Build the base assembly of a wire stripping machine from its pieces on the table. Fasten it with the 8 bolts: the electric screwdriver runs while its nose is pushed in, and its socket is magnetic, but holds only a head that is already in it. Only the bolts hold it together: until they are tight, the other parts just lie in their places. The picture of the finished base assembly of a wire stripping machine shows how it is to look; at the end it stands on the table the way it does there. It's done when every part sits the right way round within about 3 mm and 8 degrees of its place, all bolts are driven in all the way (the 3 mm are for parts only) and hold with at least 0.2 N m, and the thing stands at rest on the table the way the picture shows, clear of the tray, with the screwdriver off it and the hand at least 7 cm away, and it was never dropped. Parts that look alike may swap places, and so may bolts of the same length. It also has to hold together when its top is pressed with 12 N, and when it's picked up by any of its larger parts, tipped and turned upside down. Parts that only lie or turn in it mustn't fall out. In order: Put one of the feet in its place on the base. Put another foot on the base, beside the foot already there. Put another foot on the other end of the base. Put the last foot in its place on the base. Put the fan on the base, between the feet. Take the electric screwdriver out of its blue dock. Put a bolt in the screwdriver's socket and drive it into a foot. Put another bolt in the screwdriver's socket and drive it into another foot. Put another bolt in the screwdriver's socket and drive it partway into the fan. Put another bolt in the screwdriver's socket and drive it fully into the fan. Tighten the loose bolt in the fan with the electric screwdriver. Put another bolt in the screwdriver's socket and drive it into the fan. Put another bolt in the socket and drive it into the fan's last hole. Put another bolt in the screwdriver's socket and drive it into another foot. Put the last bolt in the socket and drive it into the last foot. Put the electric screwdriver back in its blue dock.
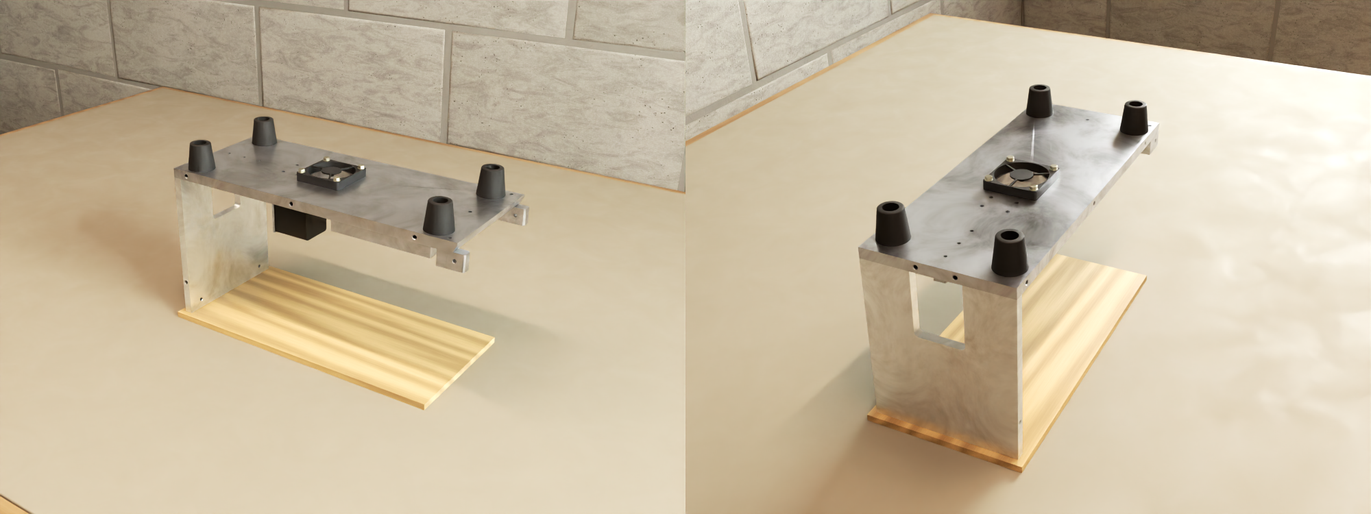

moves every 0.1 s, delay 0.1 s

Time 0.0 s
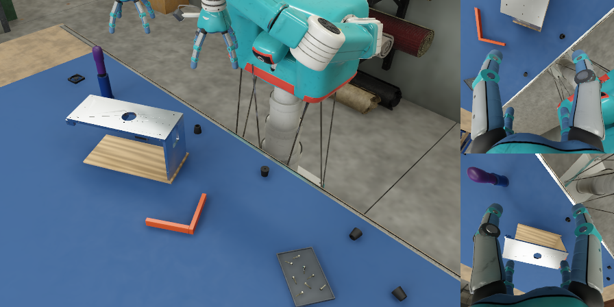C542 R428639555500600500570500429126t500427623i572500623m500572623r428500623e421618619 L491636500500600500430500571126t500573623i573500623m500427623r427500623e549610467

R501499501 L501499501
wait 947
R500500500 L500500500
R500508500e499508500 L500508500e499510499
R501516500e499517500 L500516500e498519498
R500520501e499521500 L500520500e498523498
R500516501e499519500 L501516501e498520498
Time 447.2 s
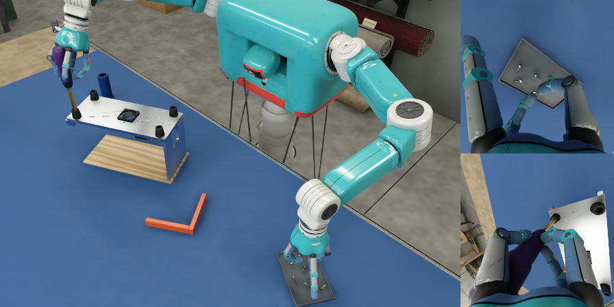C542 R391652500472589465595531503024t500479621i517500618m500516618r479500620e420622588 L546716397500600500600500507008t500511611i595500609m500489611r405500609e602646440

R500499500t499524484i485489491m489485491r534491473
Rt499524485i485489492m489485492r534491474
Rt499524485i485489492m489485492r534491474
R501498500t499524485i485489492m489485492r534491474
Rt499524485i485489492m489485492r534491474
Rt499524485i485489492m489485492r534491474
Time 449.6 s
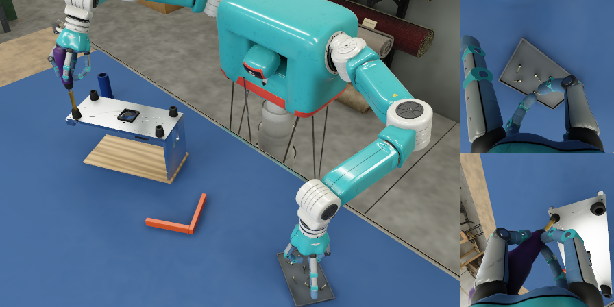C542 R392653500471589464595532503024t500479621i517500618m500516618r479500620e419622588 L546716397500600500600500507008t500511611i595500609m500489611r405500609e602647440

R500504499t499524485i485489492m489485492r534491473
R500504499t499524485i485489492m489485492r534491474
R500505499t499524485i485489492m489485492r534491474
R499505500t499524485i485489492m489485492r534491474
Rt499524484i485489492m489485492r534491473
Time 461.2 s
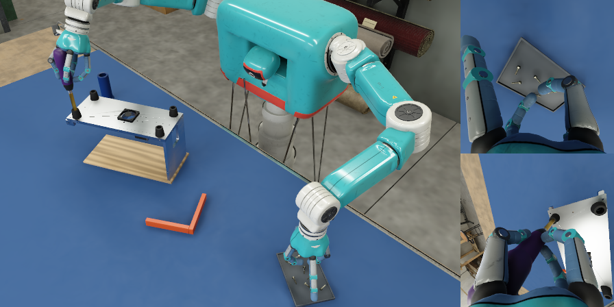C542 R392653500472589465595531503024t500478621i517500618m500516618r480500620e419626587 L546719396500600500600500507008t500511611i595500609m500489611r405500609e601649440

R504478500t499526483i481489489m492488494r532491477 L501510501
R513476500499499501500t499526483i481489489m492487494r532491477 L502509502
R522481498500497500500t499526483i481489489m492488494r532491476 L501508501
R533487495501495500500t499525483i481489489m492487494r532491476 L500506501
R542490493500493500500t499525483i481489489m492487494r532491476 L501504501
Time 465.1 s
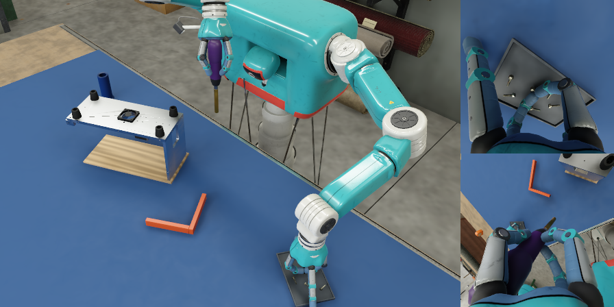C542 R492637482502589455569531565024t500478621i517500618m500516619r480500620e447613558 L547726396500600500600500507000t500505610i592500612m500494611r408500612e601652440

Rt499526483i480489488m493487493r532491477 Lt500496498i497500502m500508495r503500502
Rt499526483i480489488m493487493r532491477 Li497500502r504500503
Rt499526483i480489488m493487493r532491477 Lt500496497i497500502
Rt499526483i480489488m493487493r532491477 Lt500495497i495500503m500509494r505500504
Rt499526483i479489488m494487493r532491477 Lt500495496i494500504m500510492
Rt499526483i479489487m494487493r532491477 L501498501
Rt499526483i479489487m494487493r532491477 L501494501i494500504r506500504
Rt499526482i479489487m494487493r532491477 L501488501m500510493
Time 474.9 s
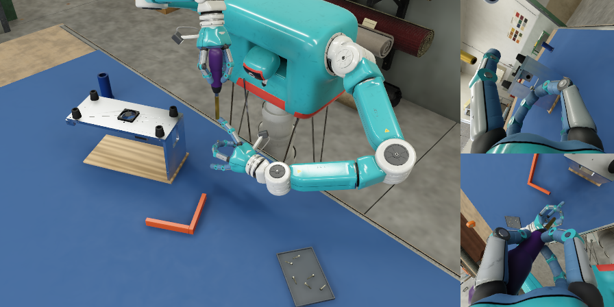C542 R492646482510590457556531577024t500478621i517500618m500516619r480500620e443621558 L492695480424500565563523574000t500505611i575500622m500495611r423500622e603680447

R500521501500484500500i477489485m497485492r530490480
R499516501500487500500i477489485m497485492r530490480
R500511501499491500500i477489485m497485492r530490480
R500506501499495500500i477489485m497485492r530490480
R500500501500498500500i477489485m497485492r530490480
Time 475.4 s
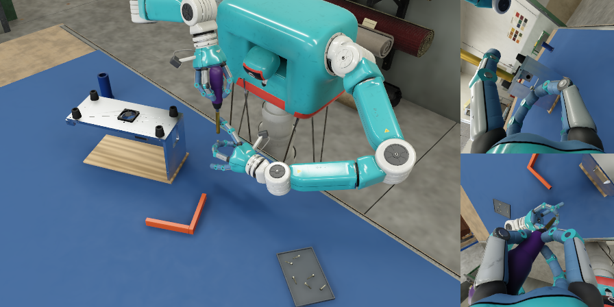C542 R492656482521589460536531588024t500478621i517500618m500516619r480500620e439629558 L492695480424500565563523574000t500505611i575500622m500495611r423500622e603680447

Ri477489485m497485492r530490480
Ri477489485m497485492r530490480
Ri477489485m497485492r530490480
Ri477489485m497485492r529490480
Ri477489485m497485492r529490480
Ri477489485m497485492r529490480
Ri477489485m497485492r529490480
Ri477489485m497485492r529490480
Ri477489485m497485492r529490480
Ri477489484m497485492r529490480
Ri477489484m497485492r529490480
Ri477489484m497485492r529490480
Ri477489484m497485492r529490480
Ri476489484m497485492r529490480
Ri476489484m497485492r529490480
Ri476489484m498485492r529490480
Ri476489484m498485492r529490480
Ri476490484m498485492r529490480
Ri476490484m498485492r529490480
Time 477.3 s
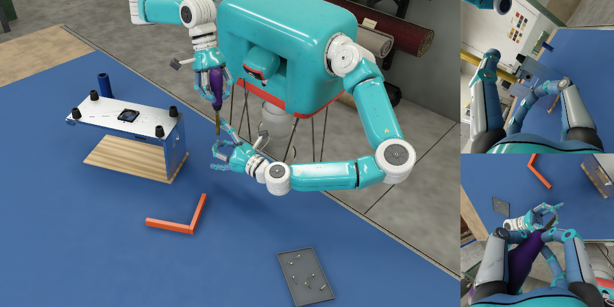C542 R492656482521589461535531588024t500478621i517500618m500516619r480500620e439629558 L492695480424500565563523574000t500505611i575500622m500495611r423500622e603680447

Ri476490484m498485492r529490480
Ri476490484m498485492r529490480
Ri476490484m498485492r529490480
Ri476490484m498485492r529490480
Ri476490484m498485492r529490480
Ri476490484m498485492r529490480
Ri476490484m498485492r529490480
Ri476490484m498485492r529490480
Ri476490484m498485492r529490480
Ri476490484m498485492r529490480
Ri476490484m498485492r529490480
Ri476490484m498485492r529490481
Ri476490484m498485492r529490481
Ri476490484m498485492r529490481
Ri476490484m498485492r529490481
Ri476490484m498485492r529490481
Ri476490484m498485492r529490481 Lm500510491
Ri476490484m498485492r529490481
Ri476490484m498485492r529490481
Ri476490484m498485492r529490481
Ri476490484m498485492r529490481
Ri476490484m498485492r529490481
Ri476490484m498485492r529490481
Ri476490484m498485492r529490481
Ri476490484m498485492r529490481
Ri476490484m498485492r529490481
Ri476490484m498485492r529490481
Ri476490484m498485492r529490481
R501499501i476490484m498485492r529490481
R501501501i476490484m498485492r529490481
R500504501i476490484m499485492r529490481
R500507502i476490484m499485492r529490481
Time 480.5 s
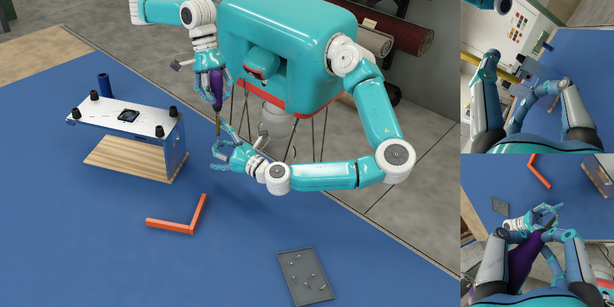C542 R492658481521589461535531589024t500478621i517500618m500516619r480500620e439630558 L492695480424500565563523574000t500505611i575500622m500495611r423500622e603680447

R500507502i476490484m499485492r529490481
R500505501i476490484m499485492r529490481
R500503501i476490484m499485492r529490481
R501501501i476490484m499485492r529490481
R501499501i476490484m499485492r528490481
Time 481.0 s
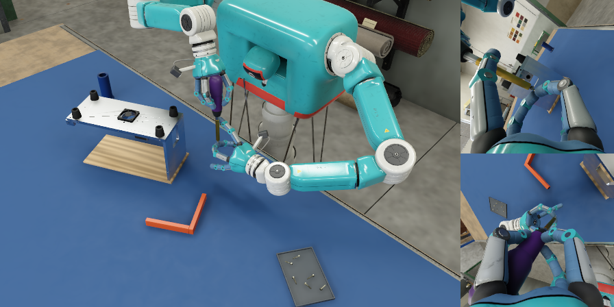C542 R492662482521589461535531588024t500478621i517500618m500516619r480500620e438632558 L492695480424500565563523574000t500505611i575500622m500495611r423500622e603680447

Ri476490484m499485492r528490481
R501498502i476490484m499485492r528490481
R501498502i476490483m499485491r528490481
R501498501i476490483m499485491r528490481
Ri476490483m499485491r528490481
R501498501i476490484m499485492r528490481
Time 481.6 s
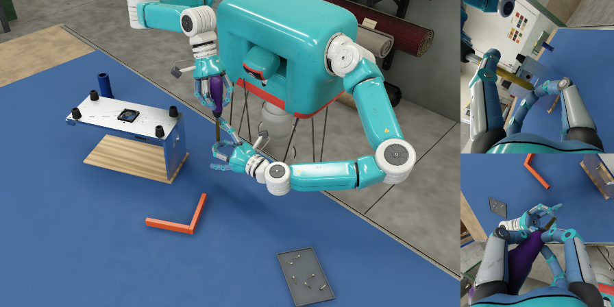C542 R492662482521589461535531588024t500478621i517500618m500516619r480500620e438632558 L492695480424500565563523574000t500505611i575500622m500495611r423500622e603680447

R501498501i476490484m499485492r528490481
Ri476490483m499485491r528490481
R501498500i476490483m499485491r528490481
Ri476490483m499485491r528490481
R501498501i476490483m499485491r528490481
R501498501i476490483m499485491r528490481
Ri476490483m499485491r528490481
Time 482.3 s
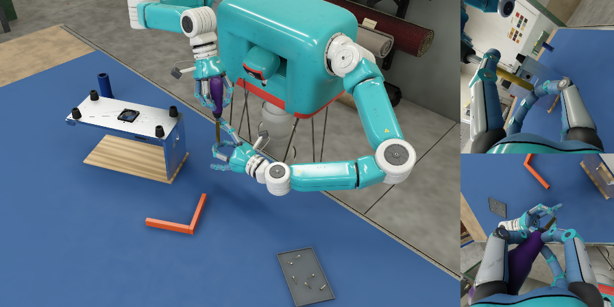C542 R492663482521590461535531588024t500478621i517500618m500516619r480500620e438632558 L492695480424500565563523574000t500505611i575500622m500495611r423500622e603680447

Ri476490483m499485491r528490481
Ri475490483m499485491r528490481
Ri475490483m499485491r528490481
Ri475490483m499485491r528490481
Ri475490483m499485491r528490481
Ri475490483m499485491r528490481
Ri475490483m499485491r528490481
Ri475490483m499485491r528490481
Ri475490483r528490481
Ri475490483r528490481
Ri475490483r528490481
Ri475490483r528490481
Ri475490483r528490481
Ri475490483r528490481
Ri475490483r528490481
Ri475490483r528490481
Ri475490483r528490481
Ri475490483r528490481
Ri475490483r528490481
Ri475490483r528490481
Ri475490483r528490481
Ri475490483r528490481
Ri475490483r528490481
Ri475490483r528490481
Ri475490483r528490481
Ri475490483r528490481
Ri475490483r528490481
Ri475490483r528489481
Ri475490483r528489481
Ri475490483r528489481
Ri475490483r528489481
Ri475490483r528489481
Ri475490483r528489481
Ri475490483r528489481
Ri475490483r528489481
Ri475490483r528489482
Ri475490483r528489482
Ri475490483r528489482
Ri475490483r528489482
Ri475490483r528489482
Ri475490483r528489482
Ri475490483r528489482
Ri475490483r528489482
Ri475490483r528489482
Ri475490483r528489482
Ri475490483r528489482
Ri475490483r528489482
Ri475490483r528489482
Ri475490483r528489482
Ri475490483r528489482
Ri475490483r528489482
Ri475490483r528489482
Ri475490483r528489482
Ri475490483r528489482
Ri475490483r528489482
Ri475490483r527489482
Ri475490483r527489482
Ri475490483r527489482
Ri475490483r527489482
Ri475490483r527489482
Ri475490483r527489482
Ri475490483r527489482
Ri475490483r527489482
Ri475490483r527489482
Ri475490483r527489482
Ri475490483r527489482
Ri475490483m501485492r527489482
Ri475490483m501485492r527489482
Ri475490483m501485492r527489482 Lt500498498m500506495
Ri475490482m501485491r527489482 Lt500499500m500501500
Ri475490482m501485491r527489482 Lt500501500m500499500
Ri475490482m501485491r527489482 Lt500503500m500497500
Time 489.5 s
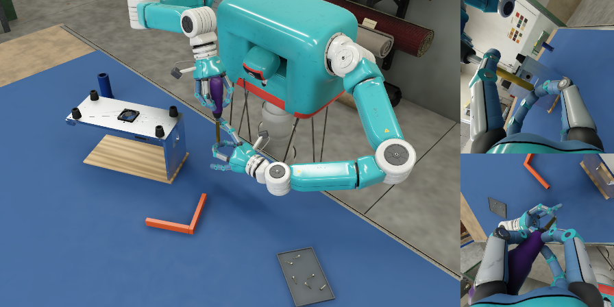C542 R492663482521590461535531589024t500478621i517500618m500516619r480500620e438632558 L492695480424500565563523574000t500505611i575500622m500494611r423500622e603680447

R501498501i475490482m501485491r527489482 Lt500504500m500495500
Ri475490482m501485491r527489482 Lt500507500i505500498m500493500r495500498
Ri474490482m501485491r527489482 Lt500507500i513500493r489500494
Ri475490482m501485491r527489482 Li514500492r490500494
Ri475490482m501485491r527489482 Lt500501500i513500491r493500495
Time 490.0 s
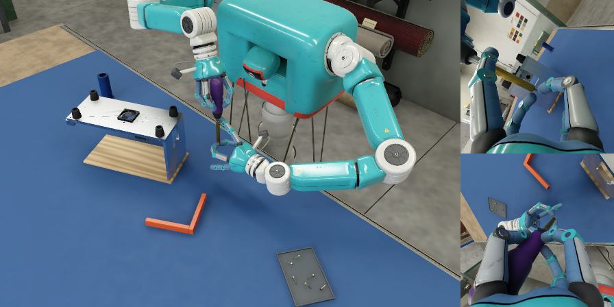C542 R492663482521590461535531589024t500478621i517500618m500516619r480500620e438632558 L492695480424500565563523574012t500513611i583500618m500488611r416500618e603680447

Ri475490482m501485491r527489482 Li509500494r491500493
Ri474490482m501485491r527489482 Li506500495r491500493
Ri474490482m501485491r527489482 Li504500497
Ri474490482m501485491r527489482 Li502500498r497500497
Ri474490482m501485491r527489482 Li503500497r497500498
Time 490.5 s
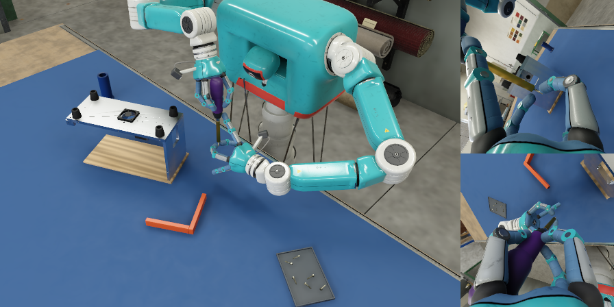C542 R492663482521589461535531589024t500478621i517500618m500516619r480500620e438632558 L492695480424500565563523574013t500513611i594500611m500487611r406500610e603680447

Ri474490482m501485491r527489482
Ri474490482m501485491r527489482
Ri474490482m501485491r527489482 Li502500498
Ri474490482m501485491r527489482
Ri474490482m501485491r527489482 Lr498500498
Ri474490482m501485491r527489482
Ri474490482m501485491r527489482 Li502500498
Ri474490482m501485491r527489482
Ri474490482m501485491r527489482
Ri474490482m501485491r527489482 Li502500498
Ri474490482m501485491r527489482
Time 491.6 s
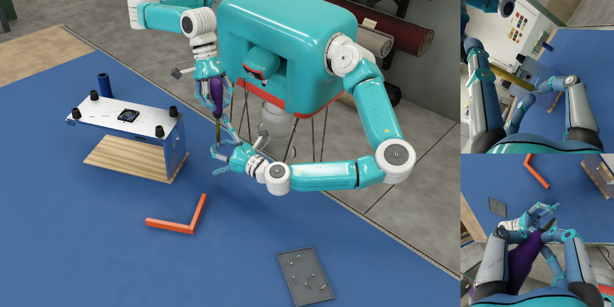C542 R492663482521589461535531588024t500478621i517500618m500516619r480500620e438632558 L492695480424500565563523574013t500513611i592500612m500487611r405500610e603680447

Ri474490482m501485491r527489482
Ri474490482m501485491r527489482 Li502500498
Ri474490482m501485491r527489482
Ri474490482m501485491r527489482 Li504500496
Ri474490482m501485491r527489482
Ri474490482m502485491r527489482
Ri474490482m502485491r527489482
Ri474490482m502485491r527489482
Ri474490482m502485491r527489482
Ri474490482m502485491r527489482
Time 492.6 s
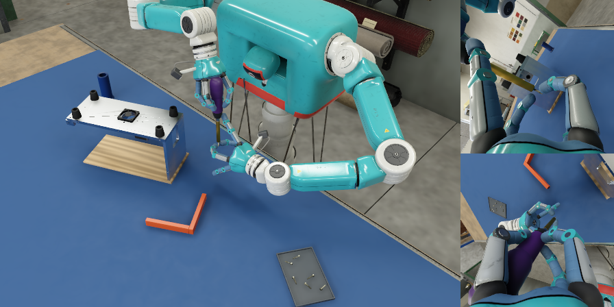C542 R492663482521589461535531589024t500478621i517500618m500516619r480500620e438632558 L492695480424500565563523574013t500513611i592500612m500487611r405500610e603680447

Ri474490482m502485491r527489482
Ri474490482m502485491r527489482
Ri474490482m502485491r527489482
Ri474490482m502485491r527489482
Ri474490482m502485491r527489482
Ri474490482m502485491r527489482
Ri474490482m502485491r527489482
Ri474490482m502485491r527489482
Ri474490482m502485491r527489482
Ri474490482m502485491r527489482
Ri474490482m502485491r527489482
Ri474490482m502485491r527489482
Ri474490482m502485491r527489482
Ri474490482m502485491r527489482
Ri474490482m502485491r527489482
Ri474490482m502485491r527489482
Ri474490482m502485491r527489482
Ri474490482m502485491r527489482
Ri474490482m502485491r527489482
Ri474490482m502485491r527489482
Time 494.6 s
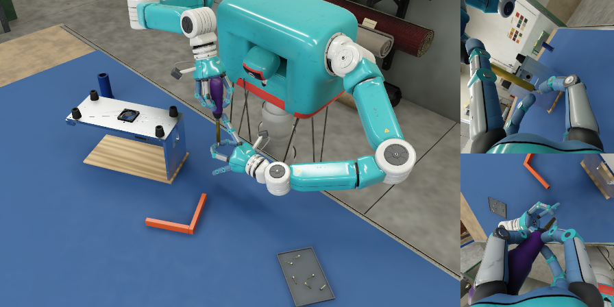C542 R492663482521589461535531589024t500478621i517500618m500516619r480500620e438632558 L492695480424500565563523574013t500513611i592500612m500487611r405500610e603680447

Ri474490482m502485491r527489482
Ri474490482m502485491r527489482
Ri474490482m502485491r527489482
Ri474490482m502485491r527489482
Ri474490482m502485491r527489482
Ri474490482m502485491r527489482
Ri474490482m502485491r527489483
Ri474490482m502485491r527489483
Ri474490482m502485491r527489483
Ri474490482m502485491r527489482
Ri474490482m502485491r527489482
Ri474490482m502485491r527489483 L501498500
Ri474490482m502485491r527489483 L503498498
